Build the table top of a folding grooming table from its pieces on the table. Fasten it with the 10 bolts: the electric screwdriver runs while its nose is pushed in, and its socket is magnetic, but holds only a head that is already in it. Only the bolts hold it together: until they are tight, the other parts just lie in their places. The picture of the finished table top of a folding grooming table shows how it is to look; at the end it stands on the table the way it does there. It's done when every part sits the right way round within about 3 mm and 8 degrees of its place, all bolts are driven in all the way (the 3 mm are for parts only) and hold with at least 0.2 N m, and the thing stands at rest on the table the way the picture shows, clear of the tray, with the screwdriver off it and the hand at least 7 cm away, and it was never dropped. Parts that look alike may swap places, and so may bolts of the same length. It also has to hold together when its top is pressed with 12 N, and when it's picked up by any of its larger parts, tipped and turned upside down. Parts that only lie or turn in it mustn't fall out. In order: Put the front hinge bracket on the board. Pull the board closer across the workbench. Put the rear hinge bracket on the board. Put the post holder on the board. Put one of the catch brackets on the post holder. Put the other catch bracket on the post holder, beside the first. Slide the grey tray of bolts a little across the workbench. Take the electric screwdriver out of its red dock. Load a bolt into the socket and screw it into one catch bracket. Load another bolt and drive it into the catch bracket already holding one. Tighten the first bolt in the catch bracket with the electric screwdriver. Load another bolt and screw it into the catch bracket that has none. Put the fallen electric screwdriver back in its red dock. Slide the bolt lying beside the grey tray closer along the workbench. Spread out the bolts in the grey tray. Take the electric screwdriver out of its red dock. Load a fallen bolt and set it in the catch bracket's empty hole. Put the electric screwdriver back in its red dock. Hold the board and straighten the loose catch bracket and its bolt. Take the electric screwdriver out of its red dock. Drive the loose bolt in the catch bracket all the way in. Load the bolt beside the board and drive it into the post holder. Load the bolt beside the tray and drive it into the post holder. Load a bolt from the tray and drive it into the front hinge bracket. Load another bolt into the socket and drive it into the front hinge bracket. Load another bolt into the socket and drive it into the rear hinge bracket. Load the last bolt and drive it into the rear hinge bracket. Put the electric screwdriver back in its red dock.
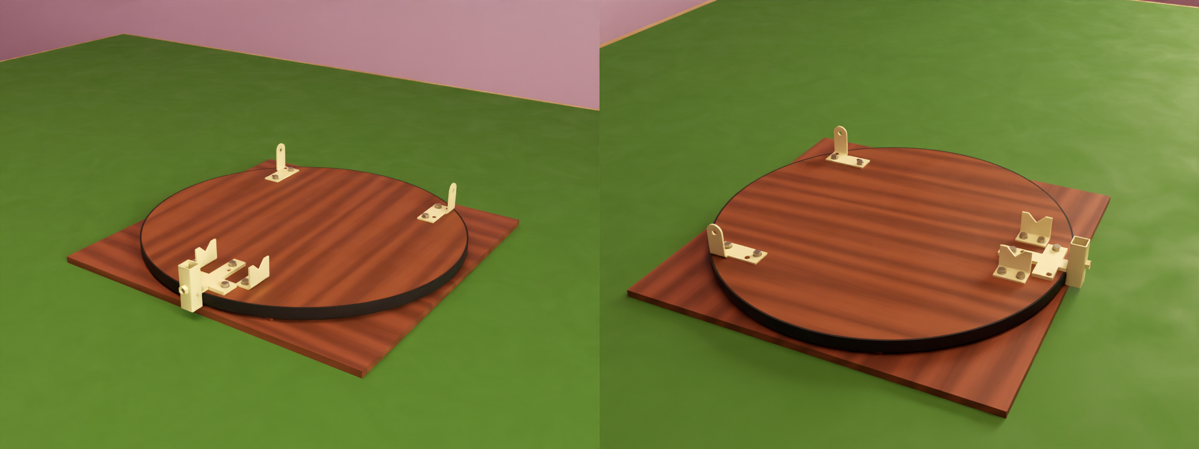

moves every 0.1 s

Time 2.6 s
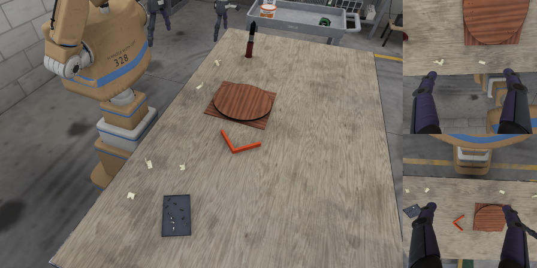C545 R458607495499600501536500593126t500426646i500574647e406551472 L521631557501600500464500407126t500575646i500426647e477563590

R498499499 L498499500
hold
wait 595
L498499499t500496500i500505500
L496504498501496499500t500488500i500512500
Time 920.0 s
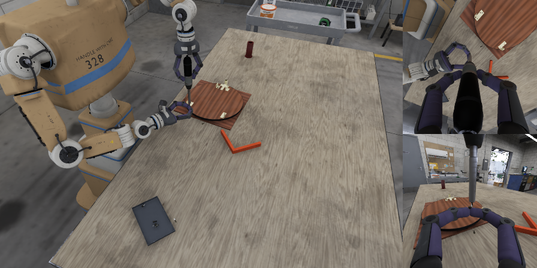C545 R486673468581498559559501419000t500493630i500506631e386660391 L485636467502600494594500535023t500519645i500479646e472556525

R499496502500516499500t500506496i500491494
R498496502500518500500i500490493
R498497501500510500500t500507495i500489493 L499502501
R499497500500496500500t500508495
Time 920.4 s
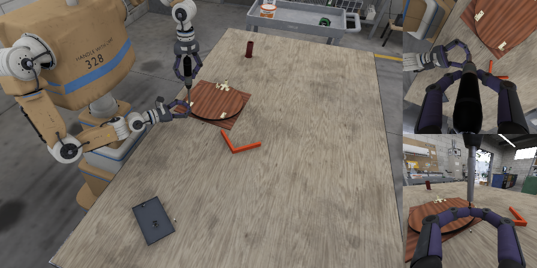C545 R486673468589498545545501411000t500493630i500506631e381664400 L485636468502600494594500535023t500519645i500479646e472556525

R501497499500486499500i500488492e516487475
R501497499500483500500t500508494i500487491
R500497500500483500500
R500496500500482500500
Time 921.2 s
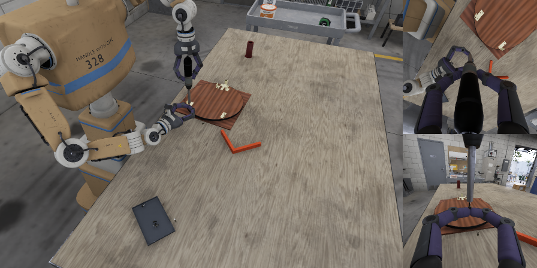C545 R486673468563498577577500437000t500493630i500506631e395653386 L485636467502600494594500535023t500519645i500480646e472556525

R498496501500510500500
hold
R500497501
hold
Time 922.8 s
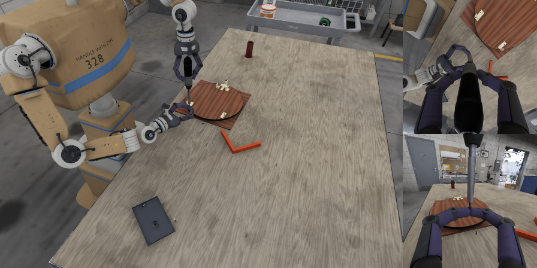C545 R486673468569498572572500431000t500493630i500506631e391656388 L485636467502600494594500535023t500519645i500480646e472556525

R498505503500505500500 L498501501500494500500
R497508504499508501500 L498500501500489500500e497499497
R497509504499509501500 L498498501500485500500
R497505503500506500500 L498497501500483500500
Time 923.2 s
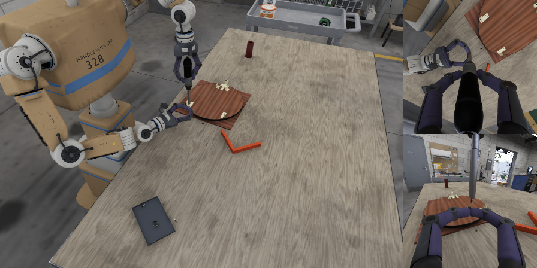C545 R486677469577498564564500423000t500493630i500506631e387660392 L485636467503600495585500552023t500519645i500480646e472556525

R498502502500503500500 L499498501499481499500e500500498
L499498501499481499500e497496498
L499497502500483500500
L499497502500486500500e498498498
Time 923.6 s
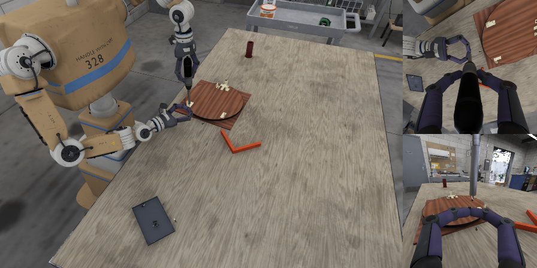C545 R486677469578498562562500422000t500493630i500506631e386660393 L485636468505600496569500573023t500519645i500480646e471555524

L499497501499491500500
L499498501499496500500
L499498501500499500500
hold
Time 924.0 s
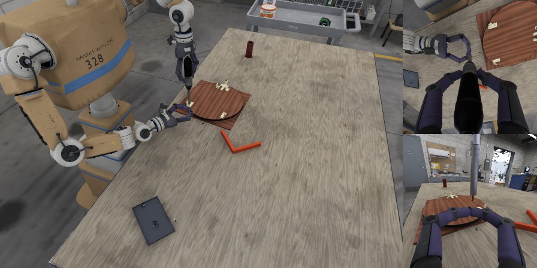C545 R486677469578498562562500422000t500493630i500506631e386660394 L485636468505600495564500577023t500519645i500480646e471555524

hold
hold
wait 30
Rt500505497i500492495
Rt500501500i500499500
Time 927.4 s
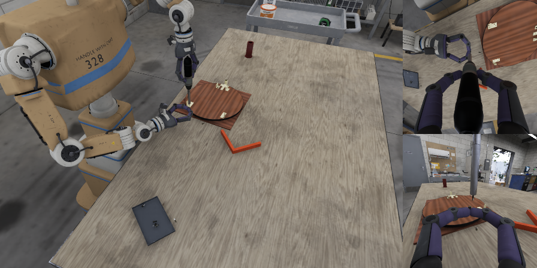C545 R485677469578498562562500422000t500493630i500506631e386660394 L485636468505600495564500577023t500519645i500480646e471554524

Rt500498500i500502500
Rt500496500i500504500
Rt500490500i500510500
Rt500492500i500508500
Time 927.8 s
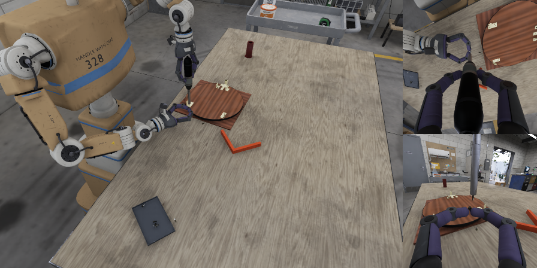C545 R485677469578498562562500422001t500490630i500508631e386660394 L485636468505600495564500577023t500519645i500480646e471554524

Rt500495500
hold
hold
hold
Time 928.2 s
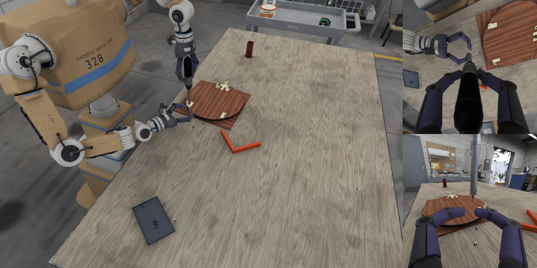C545 R485677469578498562562500422015t500484630i500515631e386660394 L485636468505600495564500577023t500519645i500480646e471554524

hold
hold
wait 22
R499499500
R496498497
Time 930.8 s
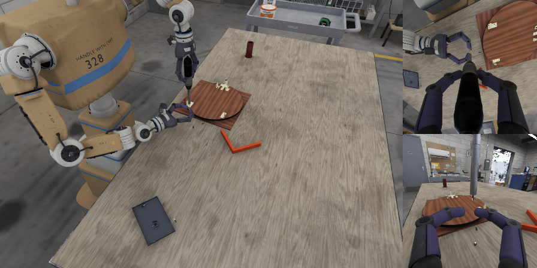C545 R485677469578498562562500422015t500484630i500515631e386660393 L485636468505600495564500577023t500519645i500480646e471554524

R491498493499499500500 L500499503
R486499488497498498500e494495483 L502499505
R484500483493497496500t500502499i500499499 L505501509500501500500
R484501477487493493500t500504498i500495497 L510503517500503500500
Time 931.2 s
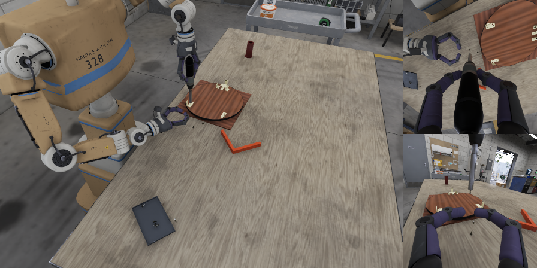C545 R480678464577500564564495424014t500484630i500515631e383658387 L486637470505600495565500576023t500519645i500480646e472555526

R484502472481489490500t500507497i500491495 L516506525500505500500
R486503469475485486500t500508496i500488494 L521508532500506500500
R488503469471482483500i500490495 L525509537500507500500
R489503468470481482500t500504499i500494498 L526510538500507500500e508504529
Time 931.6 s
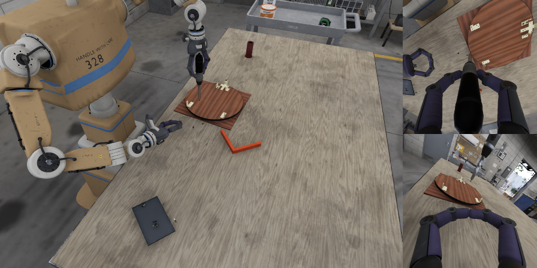C545 R474680449561513578573451451000t500492626i500505625e384647371 L497642485505600495572500569023t500519645i500480646e477557538

R489504466468480481500t500495504i500507505 L528510540500508500500
R489504466469479481500 L529511540500508499500
R489504465470478482500 L530512540500507499500
R489505466470477482500e517461485 L528512539500507500500
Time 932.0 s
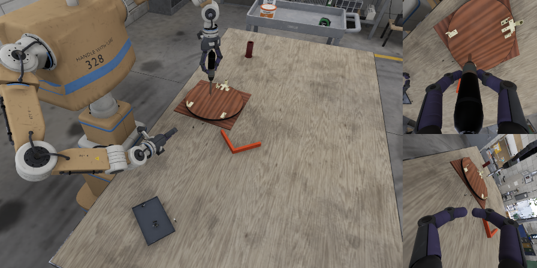C545 R469683434543535583561421503007t500487630i500511630e389632360 L510648502504600494580501560023t500519645i500480646e480560551

R490505465470476482500 L527512540501508500500e507515521
R489504467471476483500 L527511539501508499500
R489504467472475483500 L527511539500508499500e506519518
R489504468473475485500 L527510538500507499500
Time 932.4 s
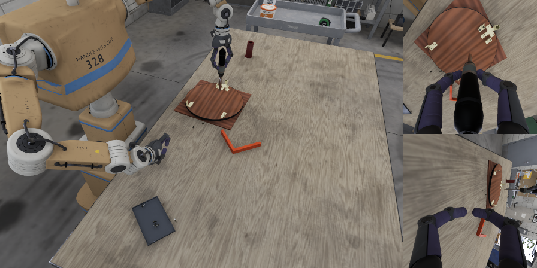C545 R464686419527560576528420553008t500487630i500512630e394617355 L522654519503600494587501550023t500519645i500480646e482567561

R490505467473474486500 L527511538500507499500e505518509
R489505467473472487500 L526509534500507499500
R489505468473472489500 L521506528500506499500
R488505465473471490500e519470507 L515502521501504499500e505510497
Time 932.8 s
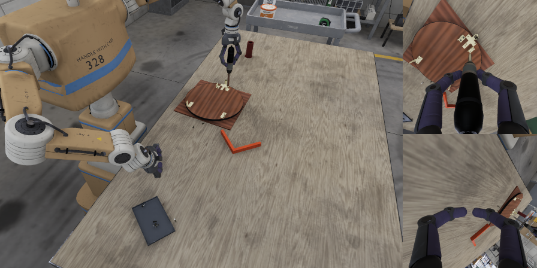C545 R460689404514582555486446583008t500487630i500512630e399605355 L533658533503600493591500542023t500519645i500480646e483573565

R488505465474470492500 L508500512501502499500
R488505463474469494500 L502499505
R487507462474469496500
R486507461474468499500e517488511 L498497500
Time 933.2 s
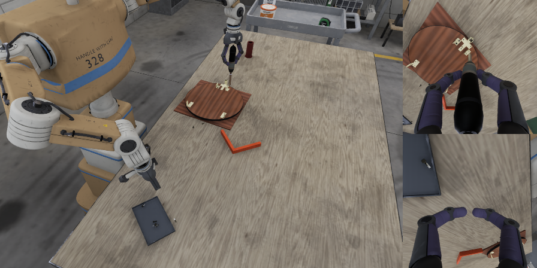C545 R455692390505595530449476583008t500487630i500512630e405595358 L534659536503600494591500541023t500519645i500480646e484575565

R485506461475469502500 Le501502496
R487506463477471504500e516499512
R490505467480474504500 Le501498495
R491506475485480505500e512507509
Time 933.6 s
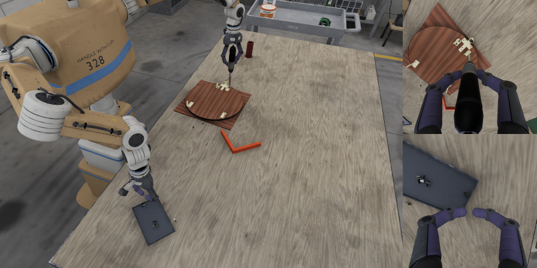C545 R449696372495600495416498555008t500487630i500512630e410593362 L534658535503600494591500541023t500519645i500480646e484575565

R495501483489487504500 L499496499e502498495
R496502492494493503500e506508505
R500498498 Le502498496
Re501505501
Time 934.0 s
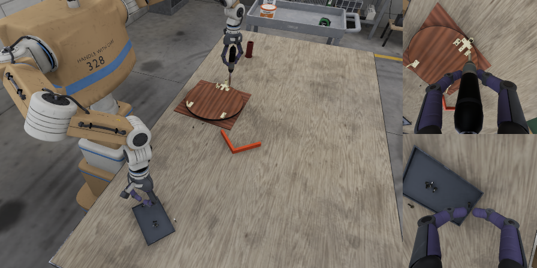C545 R448698368492599487412499547008t500487630i500512630e412594363 L534659536503600494591500541023t500519645i500480646e484575565

Le502498496
hold
hold
hold
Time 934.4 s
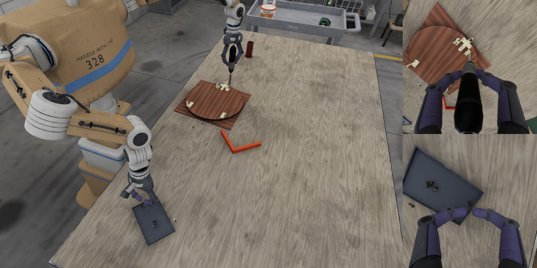C545 R448697368492599487412499547008t500487630i500512630e412594364 L534659535503600494591500541023t500519645i500480646e484575565

hold
hold
hold
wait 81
L497502500
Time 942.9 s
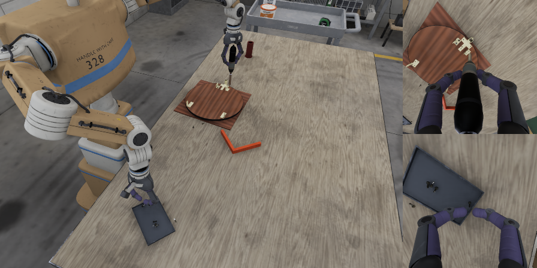C545 R448697368492599487412499547008t500487630i500512630e412594363 L534659535503600494591500541023t500519645i500480646e484575565

L494509501
L493510501
L496505501
L497501500
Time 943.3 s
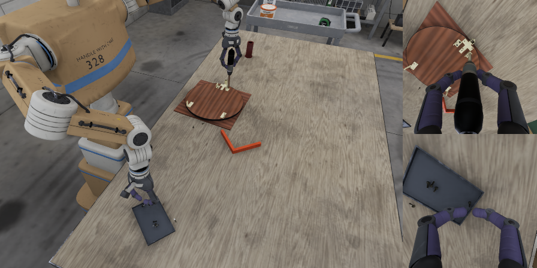C545 R448697368492599487412499547008t500487630i500512630e412594363 L533663536503600494591500541023t500519645i500480646e484577566

L498500500
hold
hold
hold
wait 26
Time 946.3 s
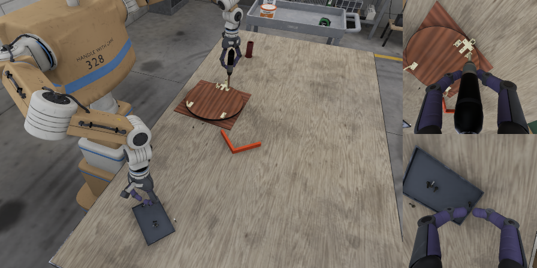C545 R448697368492599487412499547008t500487630i500512630e412594364 L533663536503600494591500541023t500519645i500480646e484577567

hold
hold
L498496501
L498495501
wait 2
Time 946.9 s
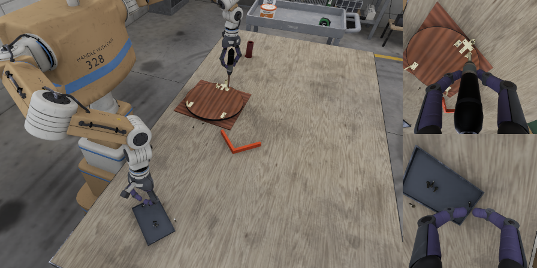C545 R448697368492599487412499547008t500487630i500512630e412594364 L533663536503600494591500541023t500519645i500480646e484577567

L499498500
L499499500
L498500500
L497500500
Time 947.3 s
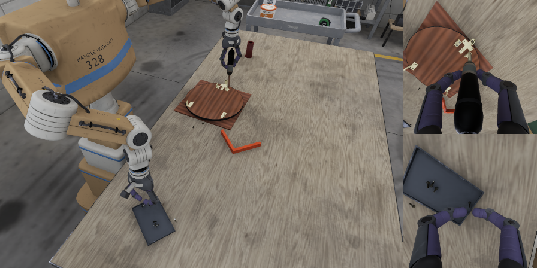C545 R448697368492599487412499547008t500487630i500512630e412594364 L533663536503600494591500541023t500519645i500480646e484577567

hold
hold
hold
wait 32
L499498500
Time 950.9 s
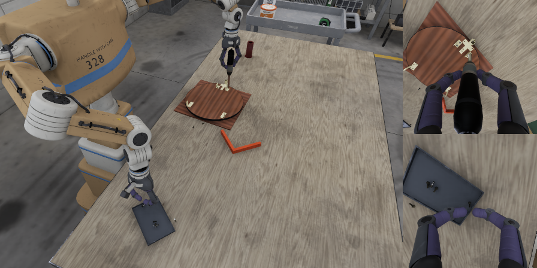C545 R448697368492599487412499547008t500487630i500512630e412594364 L533663536503600494591500541023t500519645i500480646e484577567

L499496500
L499495500
hold
hold
